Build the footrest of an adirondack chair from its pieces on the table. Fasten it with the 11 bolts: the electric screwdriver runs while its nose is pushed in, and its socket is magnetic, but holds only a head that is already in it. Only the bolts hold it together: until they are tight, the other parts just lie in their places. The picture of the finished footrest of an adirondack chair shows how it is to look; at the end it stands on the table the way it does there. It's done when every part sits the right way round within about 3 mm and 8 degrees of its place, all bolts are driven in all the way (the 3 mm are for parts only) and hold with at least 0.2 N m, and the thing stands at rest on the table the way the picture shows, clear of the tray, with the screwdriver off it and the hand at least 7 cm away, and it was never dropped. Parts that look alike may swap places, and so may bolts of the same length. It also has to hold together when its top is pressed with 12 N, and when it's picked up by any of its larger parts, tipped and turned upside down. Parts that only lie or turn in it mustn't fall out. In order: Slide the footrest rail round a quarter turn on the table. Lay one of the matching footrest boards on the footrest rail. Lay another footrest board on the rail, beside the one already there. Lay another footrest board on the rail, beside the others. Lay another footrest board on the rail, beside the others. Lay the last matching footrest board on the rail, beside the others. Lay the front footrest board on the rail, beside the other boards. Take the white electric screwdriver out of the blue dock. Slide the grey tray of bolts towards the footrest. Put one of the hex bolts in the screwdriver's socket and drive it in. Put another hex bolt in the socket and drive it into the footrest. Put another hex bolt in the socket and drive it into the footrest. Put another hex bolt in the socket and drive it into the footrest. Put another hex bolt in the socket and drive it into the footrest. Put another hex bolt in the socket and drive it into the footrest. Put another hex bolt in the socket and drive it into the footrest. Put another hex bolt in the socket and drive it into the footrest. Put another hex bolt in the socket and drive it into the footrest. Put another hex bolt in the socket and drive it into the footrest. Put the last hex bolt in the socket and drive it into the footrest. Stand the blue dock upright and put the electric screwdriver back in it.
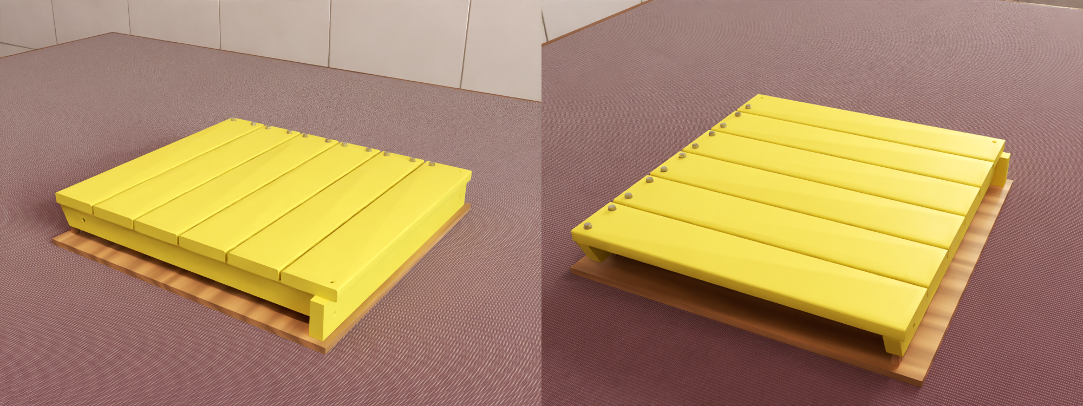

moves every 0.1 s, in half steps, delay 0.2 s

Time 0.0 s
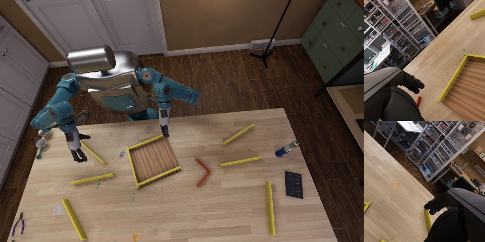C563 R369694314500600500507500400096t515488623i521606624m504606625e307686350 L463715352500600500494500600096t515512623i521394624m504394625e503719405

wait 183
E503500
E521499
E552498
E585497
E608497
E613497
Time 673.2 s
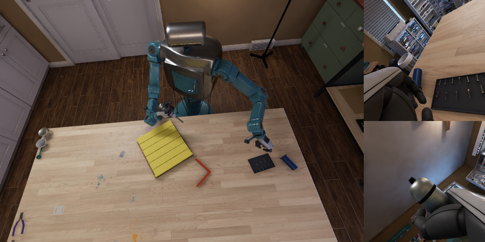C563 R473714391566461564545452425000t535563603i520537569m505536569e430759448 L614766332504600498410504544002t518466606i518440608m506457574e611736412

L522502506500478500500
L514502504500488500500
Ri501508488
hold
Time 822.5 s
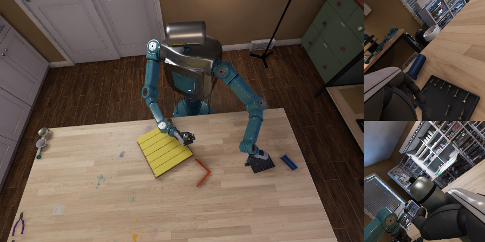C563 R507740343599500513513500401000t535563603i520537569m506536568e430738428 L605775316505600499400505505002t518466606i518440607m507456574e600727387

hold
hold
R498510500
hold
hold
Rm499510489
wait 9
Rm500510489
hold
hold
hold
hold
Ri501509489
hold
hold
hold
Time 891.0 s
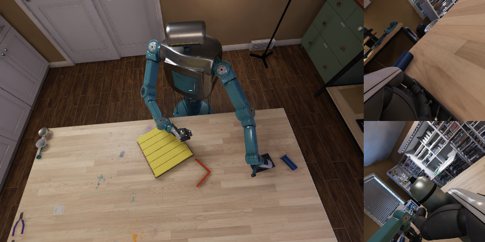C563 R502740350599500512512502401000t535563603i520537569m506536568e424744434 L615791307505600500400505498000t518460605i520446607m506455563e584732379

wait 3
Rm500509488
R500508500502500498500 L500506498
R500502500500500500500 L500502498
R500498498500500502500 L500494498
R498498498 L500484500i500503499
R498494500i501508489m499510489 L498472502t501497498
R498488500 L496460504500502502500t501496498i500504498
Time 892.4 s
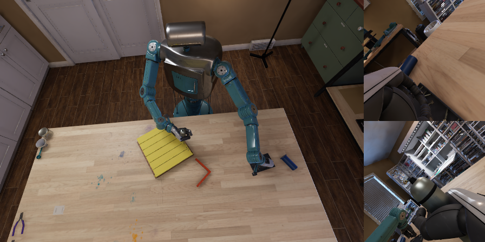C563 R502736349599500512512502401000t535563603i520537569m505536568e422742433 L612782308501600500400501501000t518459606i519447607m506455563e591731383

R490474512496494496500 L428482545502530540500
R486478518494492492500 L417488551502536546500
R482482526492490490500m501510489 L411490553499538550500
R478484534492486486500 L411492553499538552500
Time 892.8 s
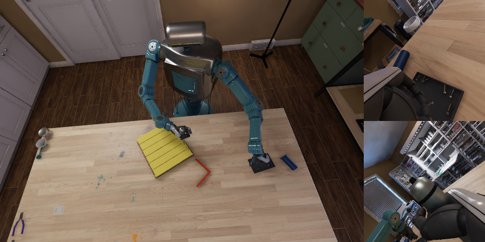C563 R501731351599498515515500401000t535563603i520537569m505536568e421742434 L598776316477597502405477520000t518459606i519447607m506455563e602733393

R474484540490484484500 L413494551501538552500e514526544
R472486542490484482500 L414496547501540552500
R472486542488484482500 L412494545499540552500
R472486542488482482500i502508489 L410494547499538554500
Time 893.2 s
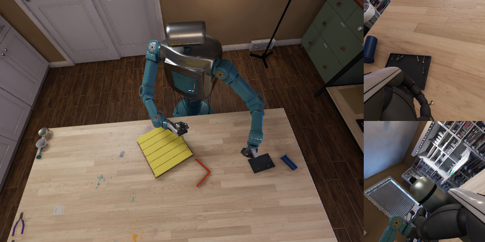C563 R496727359596488524523492403000t535563603i520537569m506536568e421747439 L579774327446583513428447544000t518459606i519447607m506455563e605738402

R474488542490482484500 L410494547501538552500
R476488542490482484500 L409494549501538552500
R474488542488482482500e500510512 L409494549499538552500
R474486542488484482500 L407494551499538552500
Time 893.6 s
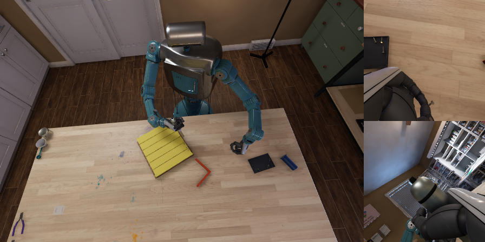C563 R490724368591479537533481407000t535563603i520537569m506536568e421751442 L559772338426560531466427559000t518459606i519447607m506455563e600746407

R474486542490484482500 L405494551499538550500
R474484542490482482500 L403498551499538550500
R474486542488482482500 L403498551499538550500
R476488540488482482500m499510489 L403496551499538550500
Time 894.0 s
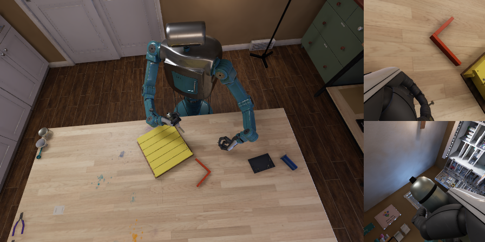C563 R484721378582470548540470413000t535563603i520537569m506536568e422754445 L539770349421531553511423563000t518459606i519447607m506455563e592755410

R478490536490484484500i501508489 L405494551499538550500
R482492532492486486500 L405494551499538550500e446522491
R490498526492488490500 L405494549499536550500
R496504520494492492500m500510489 L408496547500536548500
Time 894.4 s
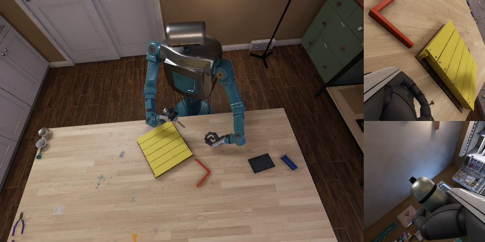C563 R478719386572464559545458421000t535563603i520537569m505536568e423756446 L519767361432504573555436554000t518459606i519447607m506455563e579762409

R504510510496496496500 L418496543500532542500e444510481
R510514504498496498500 L432496535500526534500
R514514500498498500500 L450498525500518524500
R510514498 L466500518500514516500
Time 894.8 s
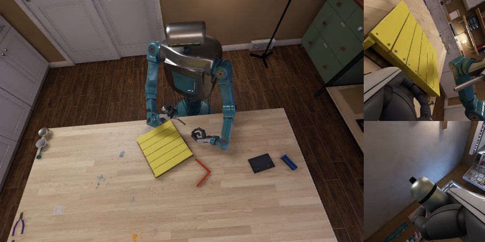C563 R478720390566462564546453425000t535563603i520537569m505536568e425756447 L500765372457485589585461535000t518459606i519447607m506455563e567764405

R506512498 L480500510500508508500
R506508498 L492500502500502504500
Rm501510489 L500500500
R502500502
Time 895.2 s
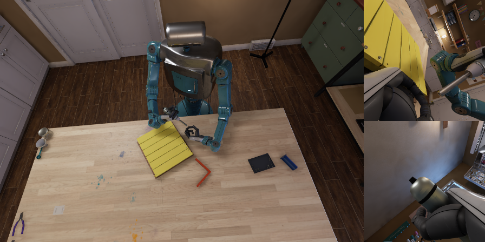C563 R479723389566462564546453425000t535563603i520537569m505536568e427756446 L496765374464481591590468529000t518459606i519447607m506455563e562765404

hold
hold
hold
hold
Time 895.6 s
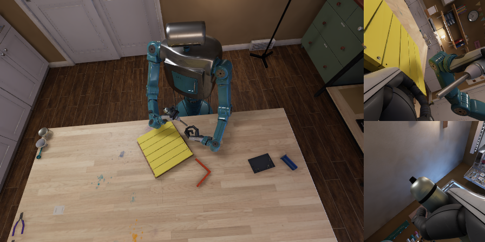C563 R480723389566462564546453425000t535563603i520537569m506536568e427757446 L496765374464481591590469529000t518459606i519447607m506455563e562765404

hold
hold
Rm500510490
hold
Ri501508488
Rm499510489
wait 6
Rm501510489
hold
hold
hold
hold
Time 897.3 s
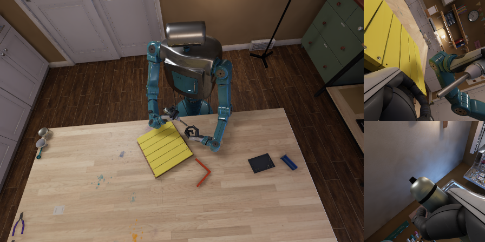C563 R480723389566462564546453425000t535563603i520537569m505536568e427757446 L496765374464481591590469529000t518459606i519447607m506455563e562765404

hold
Rm500510489
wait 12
Rm499510489
hold
hold
hold
hold
hold
Rm501509488
hold
hold
hold
Rm500510489
hold
hold
hold
hold
Lt500496498i501504497
L496498498i501505497
L492496498
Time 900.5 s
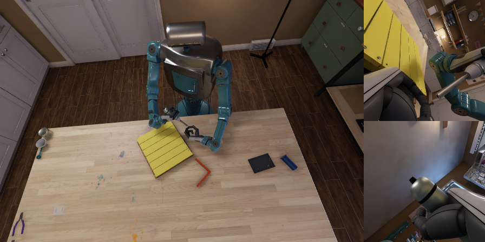C563 R480723389566462564546453425000t535563603i520537569m506536568e427757446 L496765374464481591590469529000t518459606i519447607m506455563e562765404

Ri501508489 L492494498
L494494498
L496492498
L498492500
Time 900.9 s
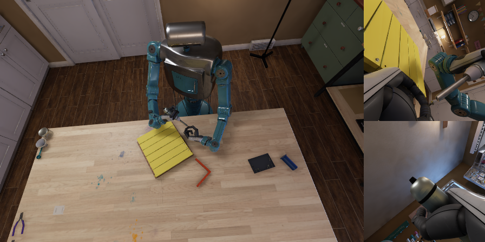C563 R480723389566462564546453425000t535563603i520537569m506536568e427757446 L494764374464481591590469529000t518459606i519447607m506455563e561764404

L498494502
L498498502
Rm500510490 L496500502
L496500502
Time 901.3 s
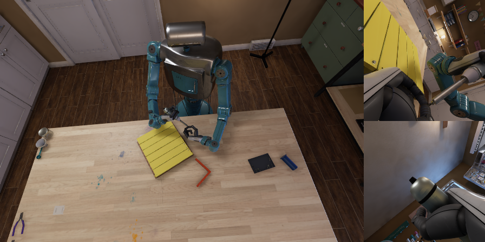C563 R480723389566462564546453425000t535563603i520537569m506536568e427757446 L494763374464481591590469529000t518459606i519447607m506455563e561764404

L496500502
hold
L498500502
L498498502500500498500
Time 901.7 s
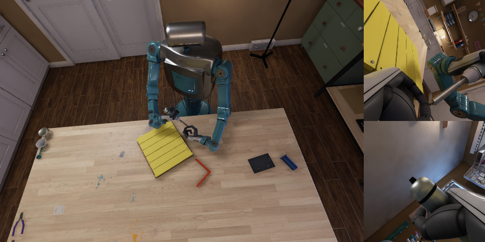C563 R480723389566462564546453425000t535563603i520537569m505536568e427757446 L493763374464481591590469529000t518459606i519447607m506455563e561765404

L502498500492504488500
L504496496484508476500t500498499i500503498
Rm500510489 L506494494478510470500m500500502
L504494494476510468500m500501503e534468458
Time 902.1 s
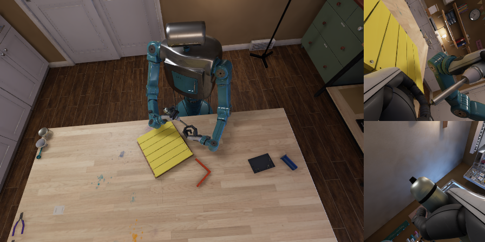C563 R480723389566462564546453425000t535563603i520537569m505536568e427757446 L493763374465487593589464529000t517459606i519447607m506455563e562763402

L504494494474510466500
L504494494474510466500m500500502
L504494498476496478500
L502494500476480494500m500500501
